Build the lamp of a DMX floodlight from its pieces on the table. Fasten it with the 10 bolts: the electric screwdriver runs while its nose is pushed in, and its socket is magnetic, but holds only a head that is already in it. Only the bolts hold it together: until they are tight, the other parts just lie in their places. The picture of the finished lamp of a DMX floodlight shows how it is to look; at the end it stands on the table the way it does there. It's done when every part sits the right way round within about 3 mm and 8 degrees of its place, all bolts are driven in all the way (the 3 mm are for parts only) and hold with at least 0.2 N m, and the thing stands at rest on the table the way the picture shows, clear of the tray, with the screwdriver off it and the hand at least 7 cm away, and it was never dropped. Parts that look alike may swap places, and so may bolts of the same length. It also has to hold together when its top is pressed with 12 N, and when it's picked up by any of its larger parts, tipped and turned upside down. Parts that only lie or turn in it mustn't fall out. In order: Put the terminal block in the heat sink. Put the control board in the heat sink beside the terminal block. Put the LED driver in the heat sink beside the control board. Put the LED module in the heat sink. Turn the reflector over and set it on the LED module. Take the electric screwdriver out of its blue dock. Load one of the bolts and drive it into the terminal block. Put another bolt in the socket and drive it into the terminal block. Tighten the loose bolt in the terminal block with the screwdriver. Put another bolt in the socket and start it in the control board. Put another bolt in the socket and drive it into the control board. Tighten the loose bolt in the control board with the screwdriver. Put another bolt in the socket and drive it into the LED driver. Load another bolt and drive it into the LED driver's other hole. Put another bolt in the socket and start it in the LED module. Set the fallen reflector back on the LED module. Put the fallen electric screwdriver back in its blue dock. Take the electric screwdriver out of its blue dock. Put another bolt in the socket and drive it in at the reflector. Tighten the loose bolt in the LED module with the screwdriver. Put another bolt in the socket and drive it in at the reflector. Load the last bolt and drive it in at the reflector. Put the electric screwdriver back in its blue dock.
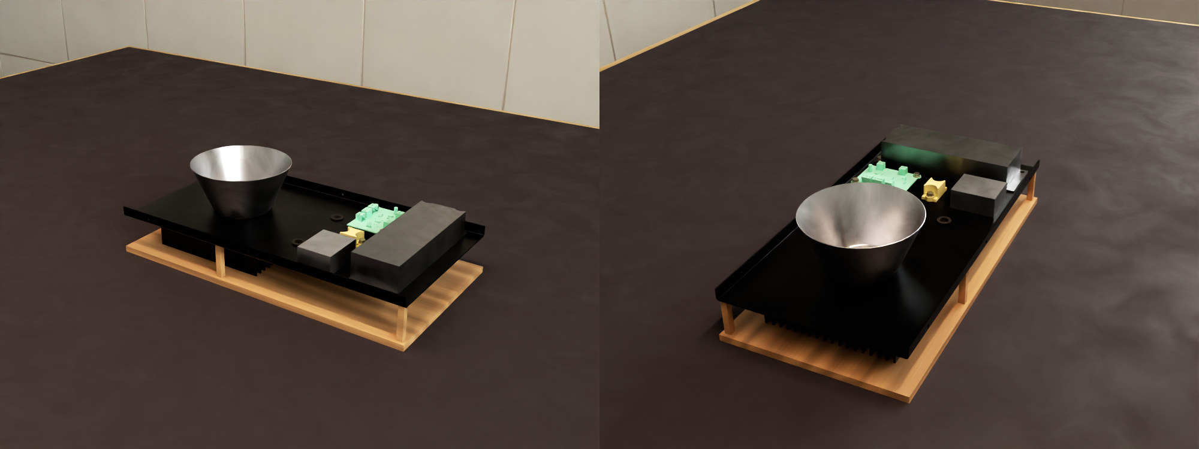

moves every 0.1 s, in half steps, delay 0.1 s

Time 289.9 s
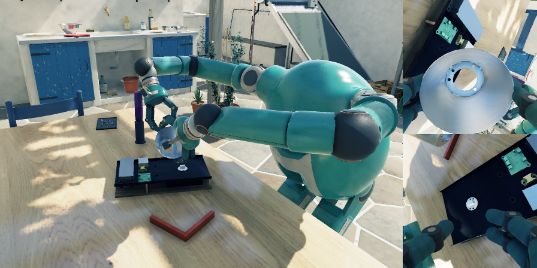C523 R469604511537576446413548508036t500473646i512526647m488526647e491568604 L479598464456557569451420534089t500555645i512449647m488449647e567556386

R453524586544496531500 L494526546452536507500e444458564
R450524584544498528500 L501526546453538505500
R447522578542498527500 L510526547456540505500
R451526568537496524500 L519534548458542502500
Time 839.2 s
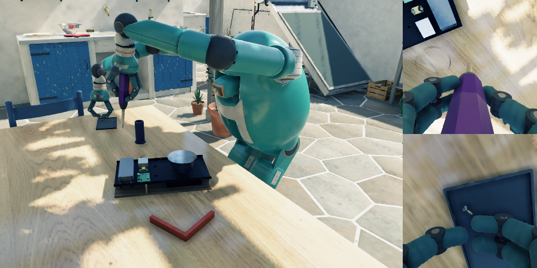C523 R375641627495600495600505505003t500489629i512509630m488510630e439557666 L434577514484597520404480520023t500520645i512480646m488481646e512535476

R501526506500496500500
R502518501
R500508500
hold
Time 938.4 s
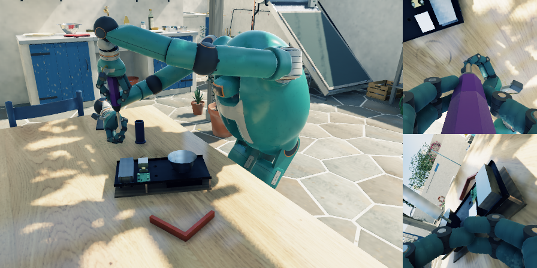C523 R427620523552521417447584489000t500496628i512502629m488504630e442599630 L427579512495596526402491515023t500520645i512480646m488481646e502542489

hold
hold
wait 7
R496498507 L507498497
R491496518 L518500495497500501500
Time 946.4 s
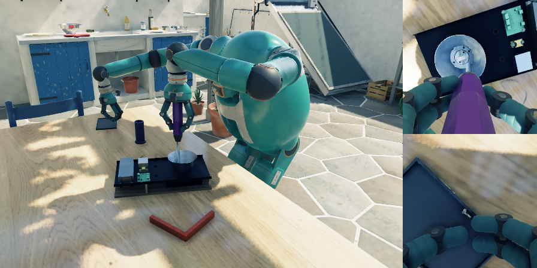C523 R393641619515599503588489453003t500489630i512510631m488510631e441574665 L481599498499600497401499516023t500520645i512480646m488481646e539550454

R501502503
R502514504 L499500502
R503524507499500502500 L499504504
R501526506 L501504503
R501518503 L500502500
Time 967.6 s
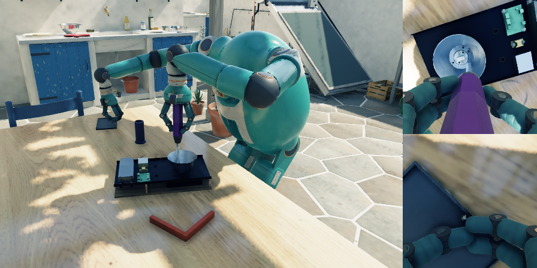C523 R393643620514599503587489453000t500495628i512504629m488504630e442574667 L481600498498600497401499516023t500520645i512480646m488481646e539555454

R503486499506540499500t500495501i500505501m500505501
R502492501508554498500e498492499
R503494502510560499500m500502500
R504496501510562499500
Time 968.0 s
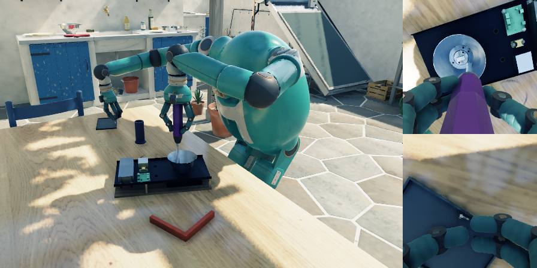C523 R393640620515599503576491435001t500490630i512509630m488509631e441573667 L481600498498600497401499516023t500520645i512480646m488481646e539555454

R504498501510562499500
R504498501510562499500
R504498501510562499500
R504500501512562500500
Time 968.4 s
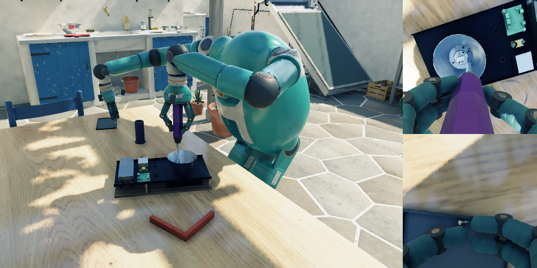C523 R394639620517598504534498406003t500489630i512510631m488510631e441573667 L481600498498600497401499516023t500520645i512480646m488481646e539555454

R503500502512562500500
R503500502512562500500
R504500501513562499500
R504500501513564499500
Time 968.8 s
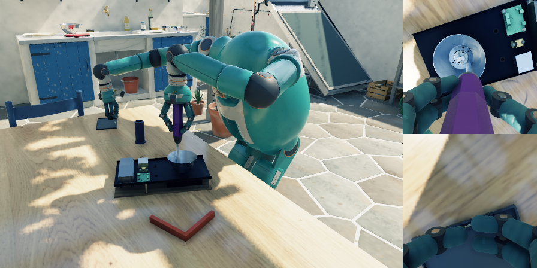C523 R395639621518598504488506401003t500489630i512510631m488510631e441573667 L481600498498600497401499516023t500520645i512480646m488481646e539555454

R504498501512562500500
R503498502513562502500
R503498502514562500500e499494497
R503500499514562500500
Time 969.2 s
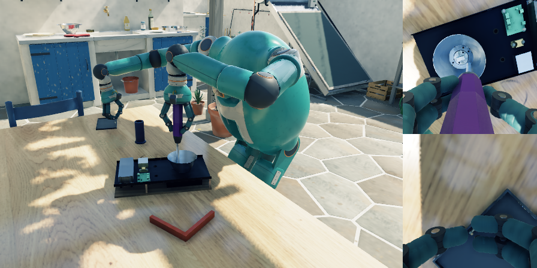C523 R396639621520598504450514414003t500489630i512510631m488510631e441574666 L481600498498600497401499516023t500520645i512480646m488481646e539555454

R503498499514562500500
R503502502514562500500
R503500502513562502500
R504500501514562500500
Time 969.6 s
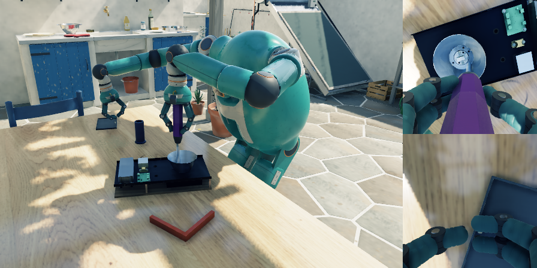C523 R397638621523597505418522447003t500489630i512510631m488510631e441574665 L481601498498600497401499516023t500520645i512480646m488481646e539555454

R504498501514560500500
R503498499516560501500
R503500502516562501500
R503500502516562501500
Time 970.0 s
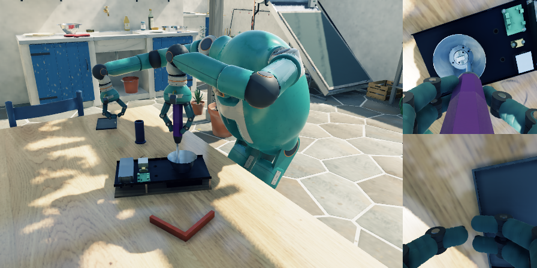C523 R397638621524597505404525491003t500489630i512510631m488510631e441575665 L481600498498600497401499516023t500520645i512480646m488481646e539555454

R506500502517562499500
R504500501517560499500
R503500502518560502500e498496499
R503500502518560502500
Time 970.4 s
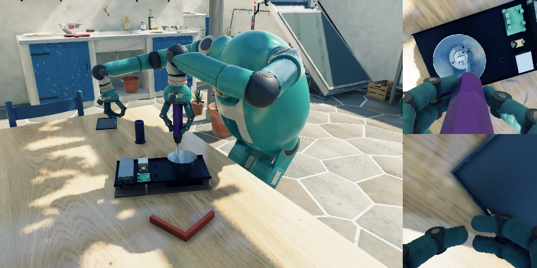C523 R399638622527596506413522543003t500489630i512510631m488510631e441575665 L481600498498600497401499516023t500520645i512480646m488481646e539555454

R504500501518560502500
R504504501519562500500
R502502501519562500500
R502504501516558501500
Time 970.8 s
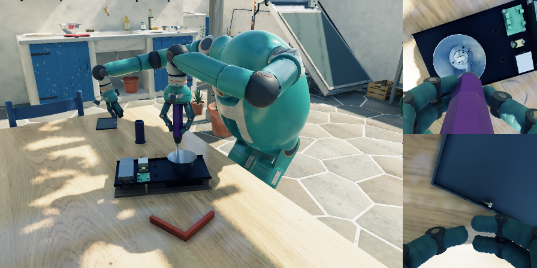C523 R399638622529596506440512579003t500489630i512510631m488510631e441575665 L481600498498600497401499516023t500520645i512480646m488481646e539555454

R504504501516552501500
R504508501513540502500
R503508499509526501500
R500506500503512499500
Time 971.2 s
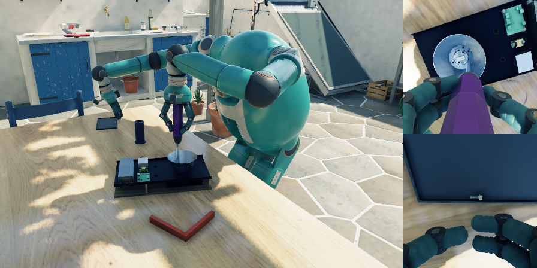C523 R400639622530595506472503596003t500489630i512510631m488510631e441576664 L481600498498600497401499516023t500520645i512480646m488481646e539555454

R500502500
R500500500500500500500
hold
hold
hold
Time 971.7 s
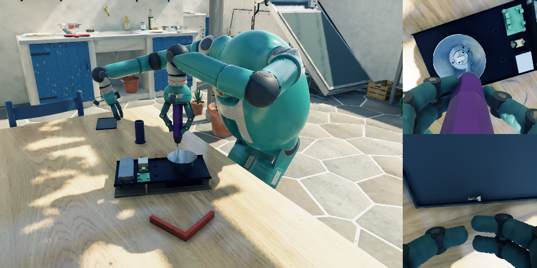C523 R400640622531595506480500598003t500489630i512510631m488510631e441577664 L481600498498600497401499516023t500520645i512480646m488481646e539555454

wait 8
R500510500
R500520500
R497522501
R493516500
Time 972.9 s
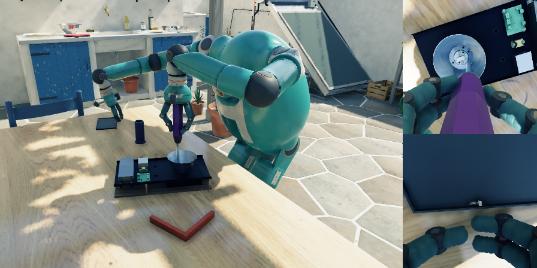C523 R400643622531595506480500598003t500489630i512510631m488510631e441578663 L481600498498600497401499516023t500520645i512480646m488481646e539555454

R489510498
R488506497 Lt500487495
R488502497
R488500497i500501501
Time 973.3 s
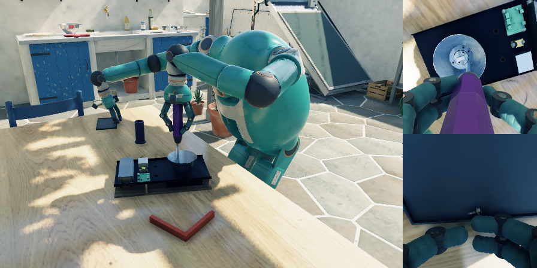C523 R398645622531595506480500598003t500489630i512509630m488510631e441579661 L481600498498600497401499516023t500520645i512480646m488481646e539555454

R494488498 Lt500486495
R500474500
R503476499
hold
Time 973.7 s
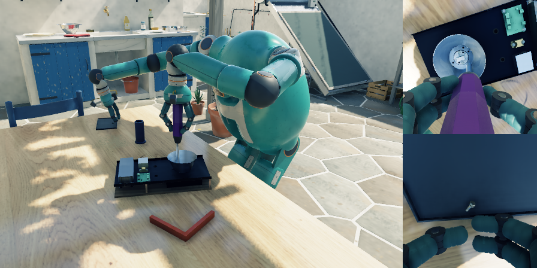C523 R397642621531595506480500598003t500489630i512510631m488510631e440578660 L481600498498600497401499516023t500520645i512480646m488481646e539555454

hold
hold
hold
hold
hold
hold
hold
Li500511496
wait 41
Rt500498500i500502500m500502500
R500496500497492501500
R500494500494482498500i500501500
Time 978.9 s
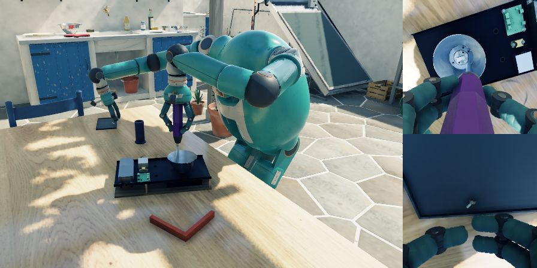C523 R397641621531595506480500598004t500489630i512510631m488510631e440578660 L481600498498600497401499516023t500520645i512480646m488481646e539555454

R500494500489468498500
R498496499486454500500
R498496499483446501500e498490506
R498498499481442500500
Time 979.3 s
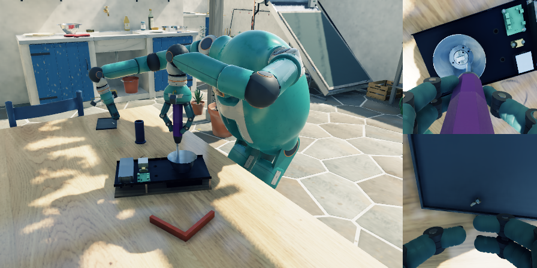C523 R397640621530595506463506593007t500487630i512511631m488512631e440577661 L481600498498600497401499516023t500520645i512480646m488481646e539555454

R498498499481440497500
R498498499481440497500
R498498499481438500500
R498500499481438500500 Lm500511496
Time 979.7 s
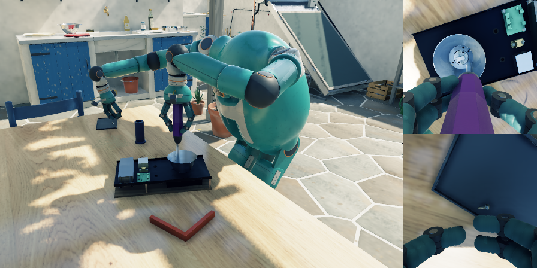C523 R396640621529596505424519562007t500487630i512511631m488512631e440576661 L481600498498600497401499516023t500520645i512480646m488481646e539555454

R498500499482440498500
R497498498482440498500
R497498498483440501500
R498498499483440501500
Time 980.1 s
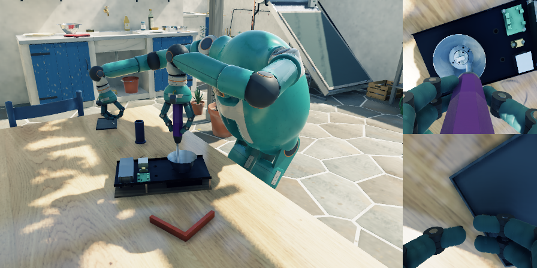C523 R396639620527596505405526519007t500487630i512511631m488512631e440576662 L481600498498600497401499516023t500520645i512480646m488481646e539555454

R498500499482438498500
R498500499482438498500
R498500499483438501500
R498498499483440501500
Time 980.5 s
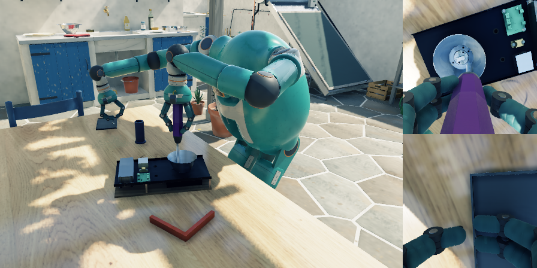C523 R395639620526596504406526478007t500487630i512511631m488512631e440576662 L481600498498600497401499516023t500520645i512480646m488481646e539555454

R497498498484438499500e499492502
R497500498484438499500
R498500499486438500500
R498498499486440500500
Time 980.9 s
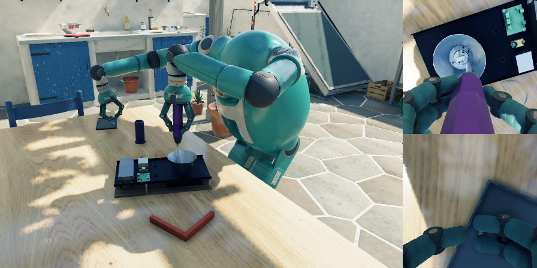C523 R395639619524597503430520432007t500487630i512511631m488512631e440575663 L481600498498600497401499516023t500520645i512480646m488481646e539555454

R498498499486440500500
R498500499484438499500
R498500499484438499500
R498500499484438502500
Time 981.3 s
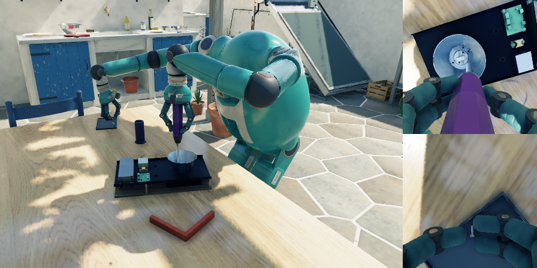C523 R394639619523597503467511406007t500487630i512511631m488512631e440575663 L481600498498600497401499516023t500520645i512480646m488481646e539555454

R498500499484438502500
R498500499487438501500
R497500498487438501500
R497500498486438500500
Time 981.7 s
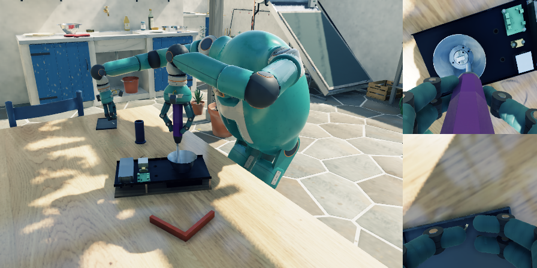C523 R394639619521598502506501400007t500487630i512511631m488512631e440574664 L481600498498600497401499516023t500520645i512480646m488481646e539555454

R498500499486438500500
R498500499487438501500e499492502
R498500499487438501500
R498500499487438501500
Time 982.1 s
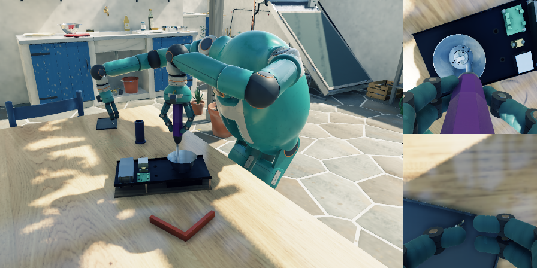C523 R393639618520598501550491414007t500487630i512511631m488512631e440574664 L481600498498600497401499516023t500520645i512480646m488481646e539555454

R499502497487438501500
R498500499487438501500
R498500499489436502500
R498502499489436502500
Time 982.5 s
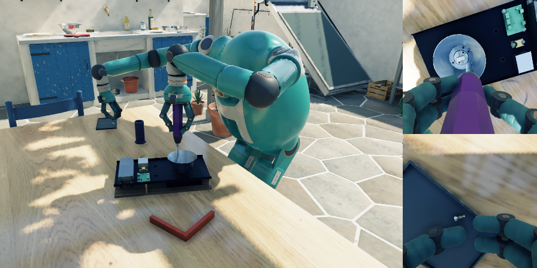C523 R393639618518598501583485446007t500487630i512511631m488512631e440573664 L481600498498600497401499516023t500520645i512480646m488481646e539555454

R498502499489438502500
R498504499490440501500
R498504499490442501500
R498504499490448501500
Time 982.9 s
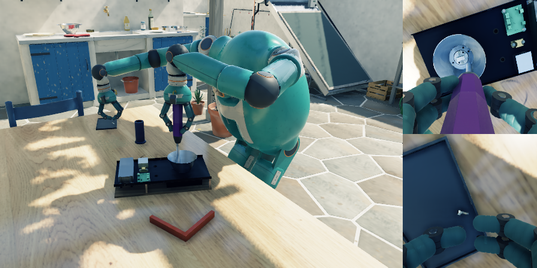C523 R392640618517599501599483496007t500487630i512511631m488512631e440574664 L481600498498600497401499516023t500520645i512480646m488481646e539555454

R498506499492462502500
R498506499496478502500
R501504498499490502500
hold
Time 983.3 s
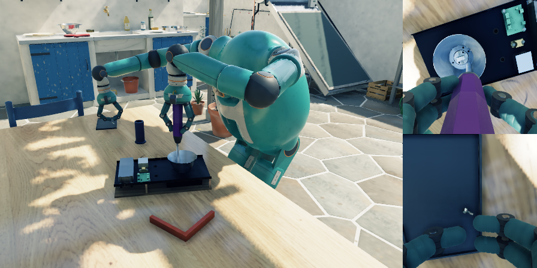C523 R392641618516599500596485525007t500487630i512511631m488512631e441574664 L481600498498600497401499516023t500520645i512480646m488481646e539555454

R500500500
hold
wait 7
R499502502
R499512504
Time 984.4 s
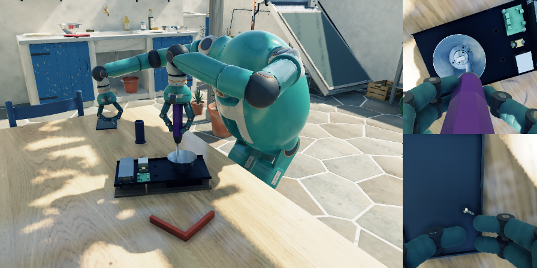C523 R392641617515599500595485527007t500487630i512511631m488512631e441574664 L481600498498600497401499516023t500520645i512480646m488481646e539555454

R499522509
R499526509
R499522504
R499514502 Lt500487495
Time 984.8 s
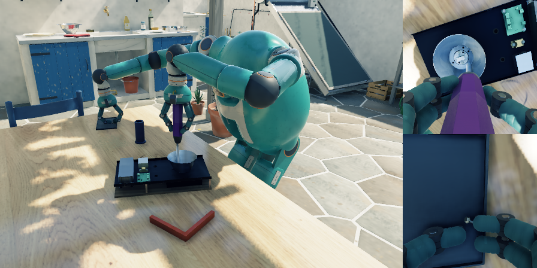C523 R392645619515599500595485527007t500487630i512511631m488512631e441576664 L481600498498600497401499516023t500520645i512480646m488481646e539555454

hold
hold
Rt500504501i500495500m500496500
Rm500495500 Lt500486495
Rt500504501i500495500m500495500
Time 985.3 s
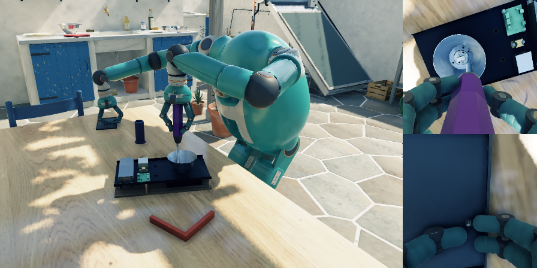C523 R392646619515599500595485527006t500488629i512511631m488512631e441576664 L481600498498600497401499516023t500520645i512480646m488481646e539555454

Rt500504501i500496500m500495500
Rt500499500i500499499m500500499
Rt500500498i500498498m500499498
Rt500503498i500496498m500497498
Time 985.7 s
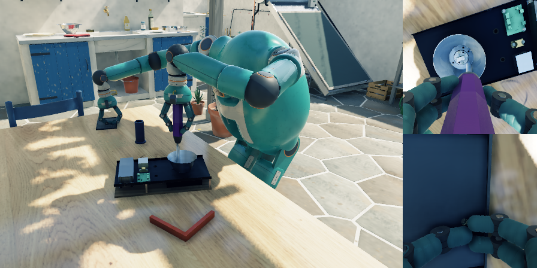C523 R392646619515599500595485526000t500494629i512506631m488506631e441576664 L481600498498600497401499516023t500520645i512480646m488481646e539555454

R500494500
R501488498t500502500m500498500
R500484500
R500486500t500502499
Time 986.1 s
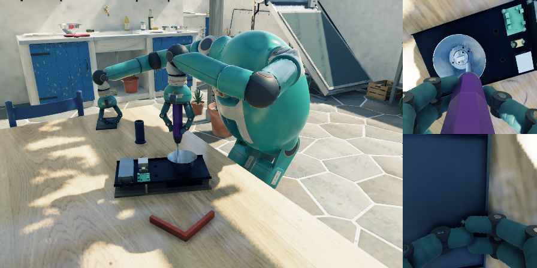C523 R392645619515599500595485527000t500494628i512504630m488504629e441576664 L481600498498600497401499516023t500520645i512480646m488481646e539555454

Rm500498500
hold
Rm500498499
Ri500497499
Rt500503499
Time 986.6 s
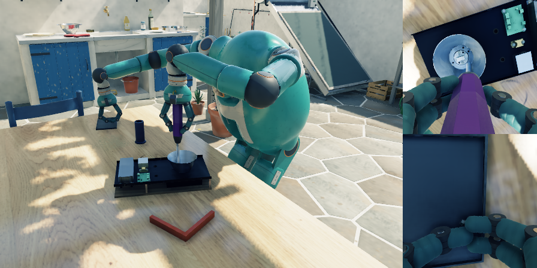C523 R392644619515599500595485526000t500494629i512504630m488504630e441575665 L481600498498600497401499516023t500520645i512480646m488481646e539555454

hold
hold
hold
hold
hold
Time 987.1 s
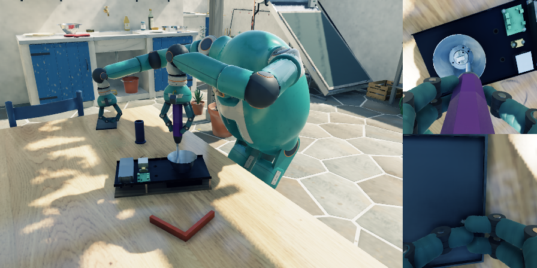C523 R392644619515599500595485526000t500495629i512503630m488504630e441575665 L481600498498600497401499516023t500520645i512480646m488481646e539555454

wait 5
R500498500
R500488500 L502488501
R501474498500502500500 L502476501
R504462486498516496500e496480502 L500456500e499458502
R509456472494534491500 L499438502e498442503
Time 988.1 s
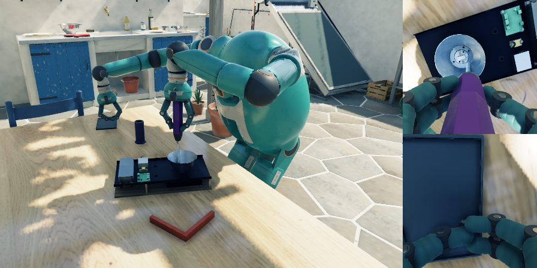C523 R392641619515599500595485526000t500495629i512503630m488504630e441574665 L481598498498600497401499516023t500520645i512480646m488481646e539554454

R513460461492548487500 L485430505502500501500e489446510
R518470454491556485500 L467436510504500501500e479450517
R518478450490560482500 L442456515509500501500
R517480452491560480500 L424474517512500503500e454486527
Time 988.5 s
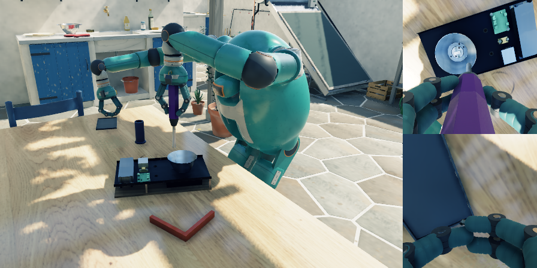C523 R395632609523597487597476490000t500495629i512503630m488504630e440572664 L476584500498600499401498516023t500520645i512480646m488481646e536543456

R517482452494558477500 L417490517515500503500
R516476450495556475500 L416486519514500504500
R515472448493556474500 L415484521513500506500
R518480450495556471500 L418488520511500505500
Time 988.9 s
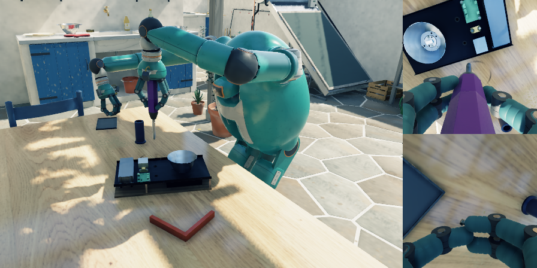C523 R399628600529592474582462457000t500495629i512503630m488504630e439574663 L460581503496600508401495516023t500520645i512480646m488481646e525542462

R518484450497554467500 L416490519512500503500
R518486450499552466500 L416490519514500504500
R517486449500552464500e499508490 L419490519514500504500
R518488450501550462500 L423486519511500505500
